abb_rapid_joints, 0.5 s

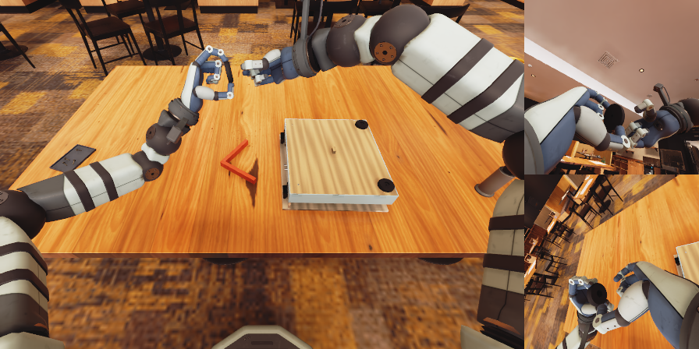R joints 116 30 87 81 37 -24 36, 577 41 334, -15 98 -15, 81 4 -59, 31, tips 13 10 91, 13 70 92, 5 36 62, -9 34 55. L joints 87 43 78 92 -51 -7 -41, 578 58 332, 15 -98 16, -57 -21 -79, 23, tips 14 -15 91, 14 -63 91, 5 -38 53, -8 -36 46. Torso joints 582. Base. Head 0 50. Camera 132 0 551, 64 0 -77, 0 -100 0
T_ROB_R: MoveAbsJ [116.3,29.7,87.4,80.9,37.3,-24.3,36.3], vmax, fine, tool0;
T_ROB_R: g_MoveTo 30.9;
T_ROB_R: Set_thumb [12.5,9.6,91.0];
T_ROB_R: Set_index [12.9,69.8,91.6];
T_ROB_R: Set_middle [5.0,36.3,61.9];
T_ROB_R: Set_ring [-8.7,34.2,55.3];
T_ROB_L: MoveAbsJ [86.7,43.4,78.0,92.4,-51.0,-6.7,-41.5], vmax, fine, tool0;
T_ROB_L: g_MoveTo 22.9;
T_ROB_L: Set_thumb [14.0,-15.0,90.7];
T_ROB_L: Set_index [13.5,-63.1,91.2];
T_ROB_L: Set_middle [5.1,-37.9,52.6];
T_ROB_L: Set_ring [-8.3,-36.4,46.4];
Set_torso [581.9];
Set_base [0.0,0.0,0.0];
Set_head [0.0,49.9];

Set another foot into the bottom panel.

T_ROB_R: MoveAbsJ [115.4,26.4,87.6,81.2,35.1,-20.5,37.0], vmax, fine, tool0;
T_ROB_R: g_MoveTo 30.8;
T_ROB_R: Set_thumb [12.6,9.6,91.0];
T_ROB_R: Set_index [12.9,69.7,91.7];
T_ROB_R: Set_middle [5.0,36.3,62.0];
T_ROB_R: Set_ring [-8.7,34.1,54.9];
T_ROB_L: g_MoveTo 7.7;
T_ROB_L: Set_thumb [13.8,-19.5,90.1];
T_ROB_L: Set_index [14.5,-58.5,90.1];
T_ROB_L: Set_middle [5.1,-37.4,53.0];
T_ROB_L: Set_ring [-8.3,-36.4,46.3];
Set_base [0.1,-0.1,0.0];
